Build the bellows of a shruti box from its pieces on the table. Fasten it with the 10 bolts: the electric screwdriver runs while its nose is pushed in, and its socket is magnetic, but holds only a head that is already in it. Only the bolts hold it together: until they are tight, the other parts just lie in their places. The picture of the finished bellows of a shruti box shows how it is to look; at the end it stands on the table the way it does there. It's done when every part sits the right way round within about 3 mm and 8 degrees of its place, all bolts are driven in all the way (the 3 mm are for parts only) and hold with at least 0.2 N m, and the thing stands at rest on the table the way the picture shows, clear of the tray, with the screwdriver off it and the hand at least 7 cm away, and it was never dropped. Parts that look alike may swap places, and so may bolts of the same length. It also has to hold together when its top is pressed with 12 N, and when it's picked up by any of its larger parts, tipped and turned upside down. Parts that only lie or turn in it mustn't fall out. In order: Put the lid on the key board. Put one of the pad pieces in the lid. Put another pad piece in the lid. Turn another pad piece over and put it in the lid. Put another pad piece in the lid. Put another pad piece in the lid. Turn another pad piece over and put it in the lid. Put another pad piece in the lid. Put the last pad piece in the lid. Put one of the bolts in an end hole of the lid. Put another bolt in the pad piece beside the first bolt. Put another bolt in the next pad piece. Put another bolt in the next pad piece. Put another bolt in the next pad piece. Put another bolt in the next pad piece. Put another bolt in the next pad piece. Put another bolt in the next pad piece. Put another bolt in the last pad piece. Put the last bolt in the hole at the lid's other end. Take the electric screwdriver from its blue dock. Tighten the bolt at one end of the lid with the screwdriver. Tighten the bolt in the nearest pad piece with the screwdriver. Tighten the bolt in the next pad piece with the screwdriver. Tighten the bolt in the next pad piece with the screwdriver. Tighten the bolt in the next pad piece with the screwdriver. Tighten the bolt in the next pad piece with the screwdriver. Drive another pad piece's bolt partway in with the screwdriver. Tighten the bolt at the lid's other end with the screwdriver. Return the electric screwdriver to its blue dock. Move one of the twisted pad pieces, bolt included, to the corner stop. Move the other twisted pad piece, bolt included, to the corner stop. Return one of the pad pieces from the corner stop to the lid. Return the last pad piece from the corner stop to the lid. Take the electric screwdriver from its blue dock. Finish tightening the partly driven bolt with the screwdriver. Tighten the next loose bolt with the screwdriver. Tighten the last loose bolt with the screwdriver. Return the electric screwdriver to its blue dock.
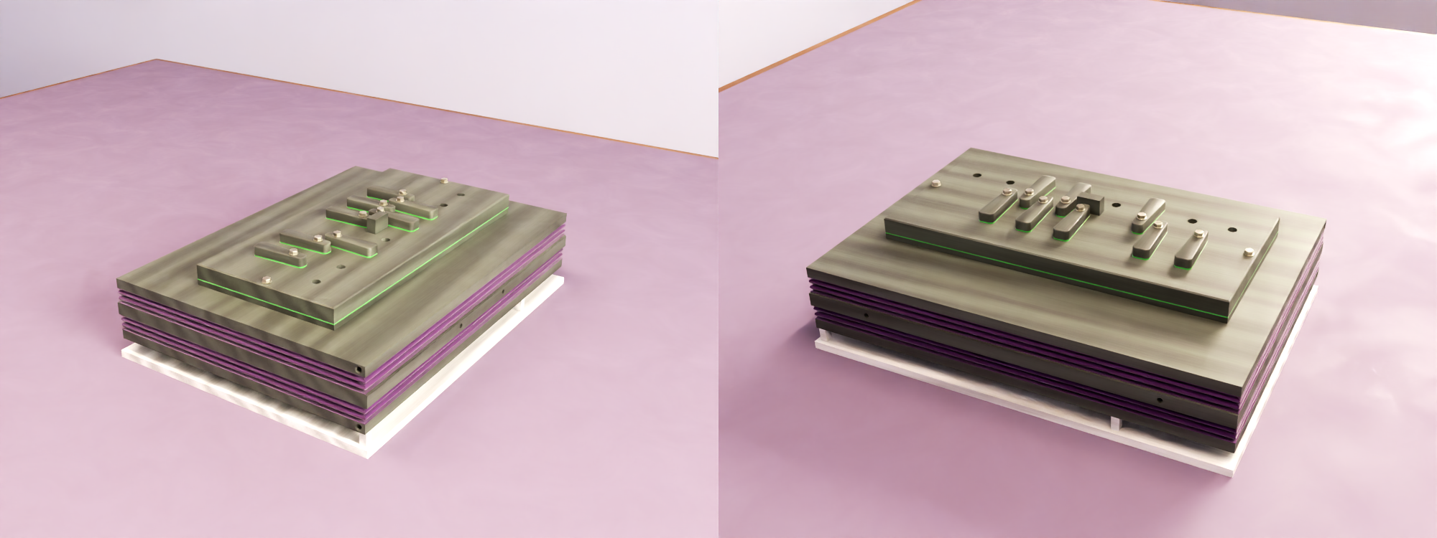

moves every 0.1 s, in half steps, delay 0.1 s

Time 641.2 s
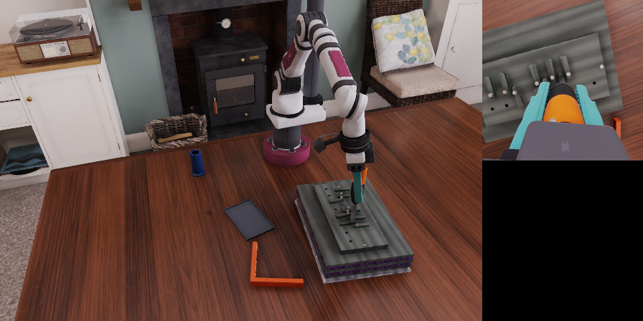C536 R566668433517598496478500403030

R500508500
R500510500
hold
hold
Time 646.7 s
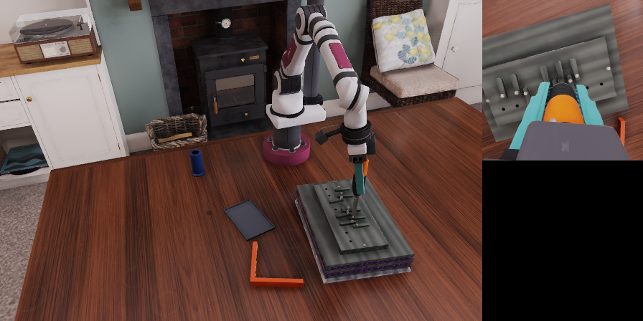C536 R567666437517598496478500403030

R500504500
hold
hold
hold
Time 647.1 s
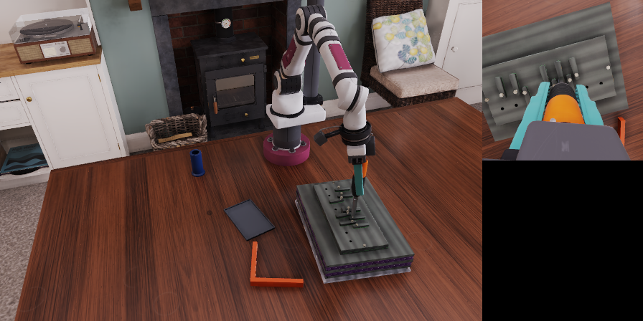C536 R567666437517598496478500403030

hold
R498502500
R498500500
R500498500
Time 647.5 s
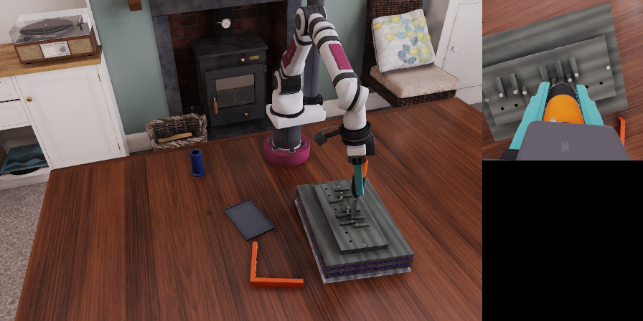C536 R567666437518598496478500403030

R500498502
hold
R500498500
hold
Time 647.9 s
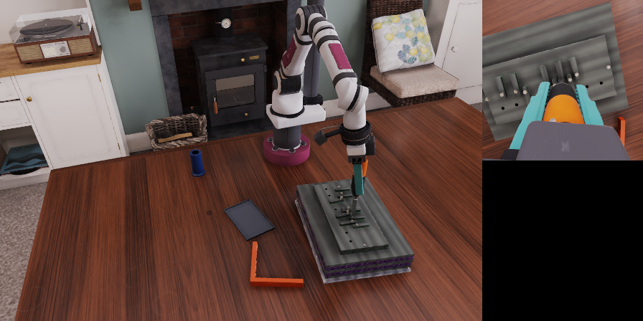C536 R567666437517598496478500403030

hold
hold
hold
hold
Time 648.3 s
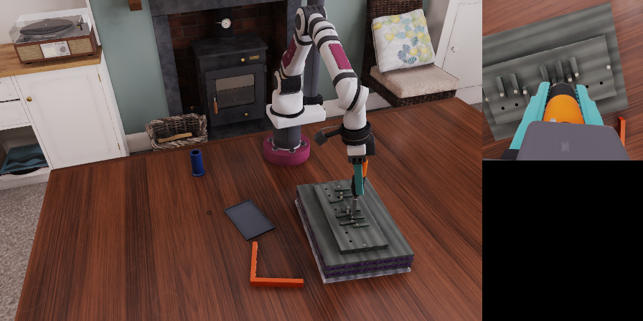C536 R567666437517598496478500403030

hold
hold
R500502500
R500504500
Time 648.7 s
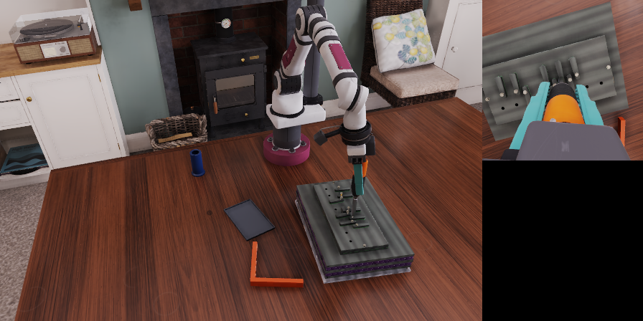C536 R567666437517598496478500403030

R498508500
R500512502
R500514502
R500512502
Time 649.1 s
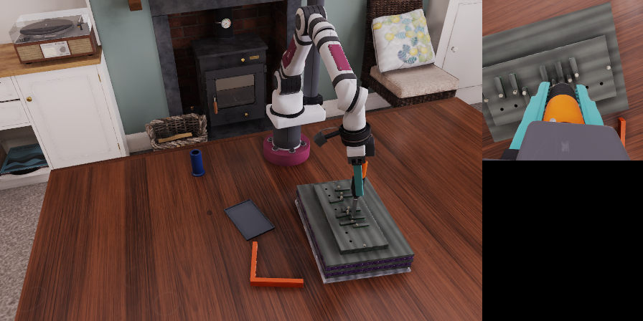C536 R567667437517598496478500402030

hold
R500512502
R500512500
hold
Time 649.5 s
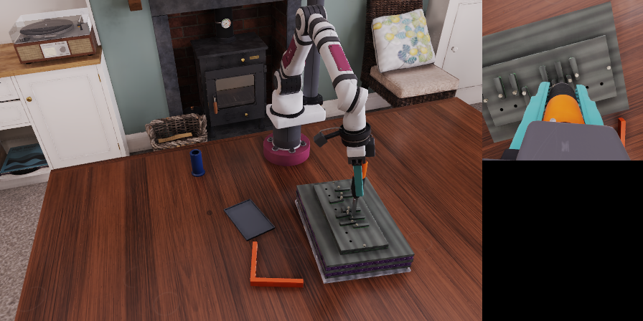C536 R567667437517598496478500402030

hold
hold
hold
hold
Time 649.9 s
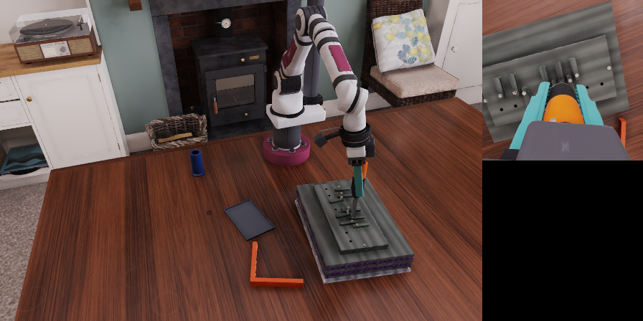C536 R567667437517598496478500403030

hold
hold
hold
hold
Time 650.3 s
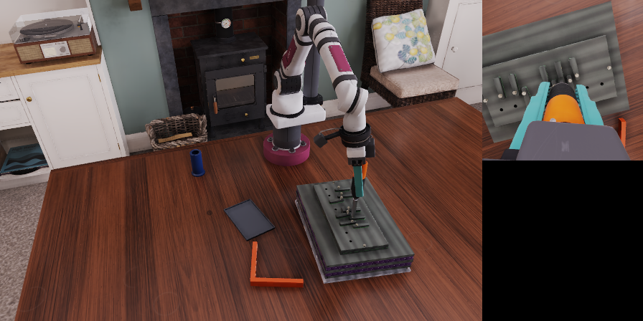C536 R567667437517598496478500403030

R502510500
hold
R502510502
hold
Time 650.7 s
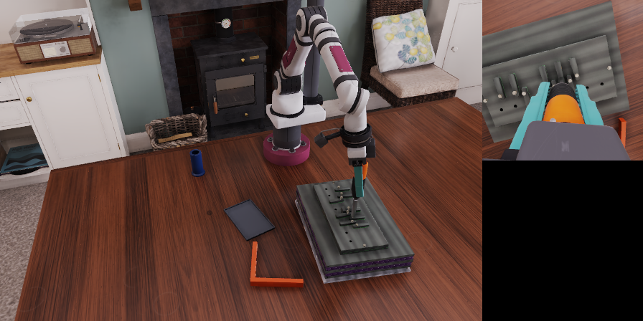C536 R567667437517599496478500402030

R500510500
hold
R498510500
hold
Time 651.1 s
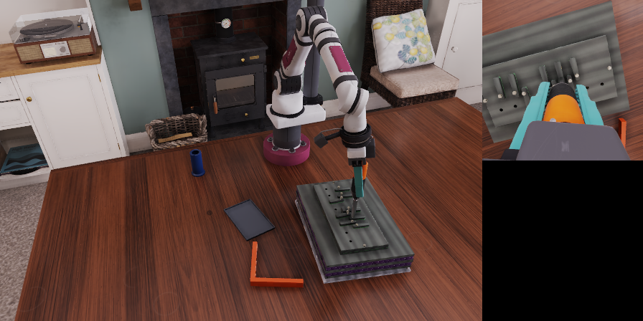C536 R567668437517598496478500403030

R500510500
R500512500
hold
hold
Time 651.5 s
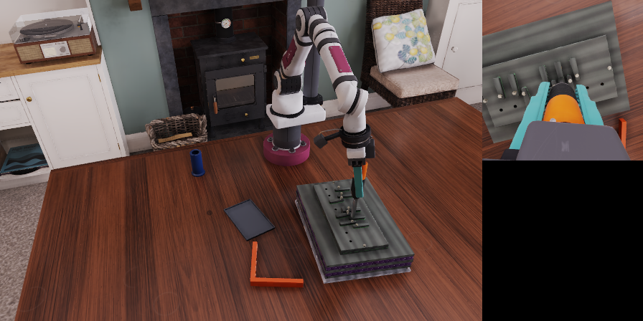C536 R567668437517598496478500403030

hold
hold
hold
hold
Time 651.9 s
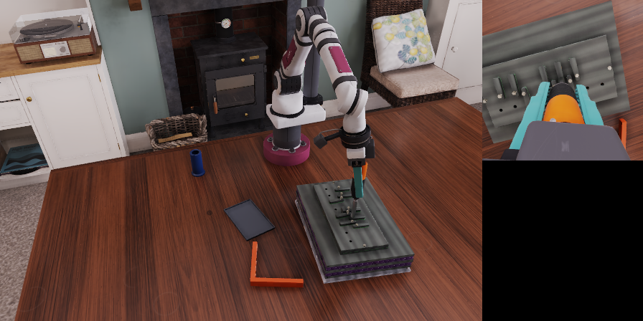C536 R567668437517598496478500403030

hold
R500510500
hold
R500510500
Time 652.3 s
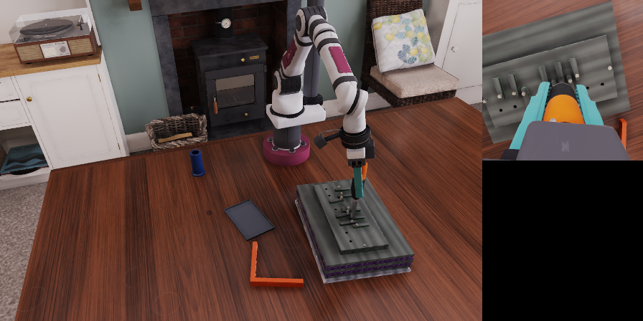C536 R567668437517598496478500403030

hold
hold
hold
hold
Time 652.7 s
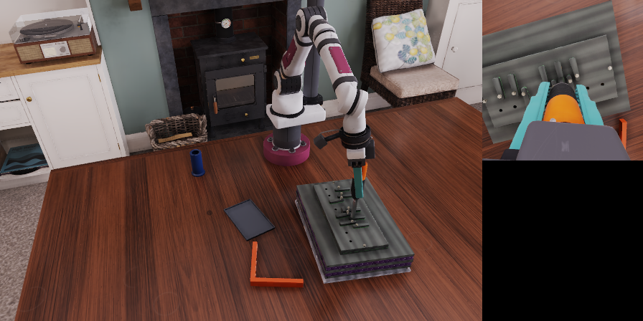C536 R567668437517598496478500403030

hold
hold
hold
hold
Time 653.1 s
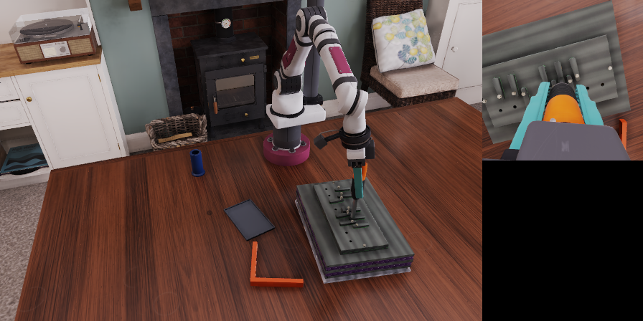C536 R567668437517598496478500403030

R500508500
R500510500
hold
hold
